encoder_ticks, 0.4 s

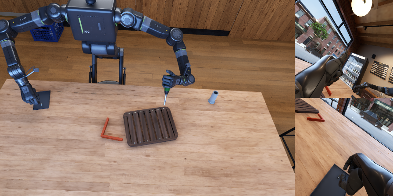R joints 52 71 -70 101 82 -36 7, 458 -311 808, -8 18 -98, 92 38 -1, 3, tips 18 33 107, 18 60 108, 7 43 74, -10 40 66, -21 39 60. L joints 15 73 -36 64 17 93 126, 364 431 995, -13 -99 6, -84 8 -53, 0, tips 65 -95 79, 22 -33 65, 5 -30 62, -11 -27 56, -27 -39 72. Torso joints 282. Base. Camera 1212 330 1881, -61 3 -79, -2 100 6
2642,2859,1251,3196,2977,1633,2124,3,18,33,107,18,60,108,7,43,74,-10,40,66,-21,39,60,2216,2879,1633,2781,2245,3105,3481,0,65,-95,79,22,-33,65,5,-30,62,-11,-27,56,-27,-39,72,282,0,0,2048

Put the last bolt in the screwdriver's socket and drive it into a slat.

2661,2780,1297,3031,3274,1446,1594,3,17,34,106,18,60,108,7,44,74,-10,40,66,-21,39,60,2217,2880,1633,2781,2242,3105,3479,0,64,-95,79,22,-36,61,5,-34,57,-11,-29,53,-28,-39,70,282,0,0,2048
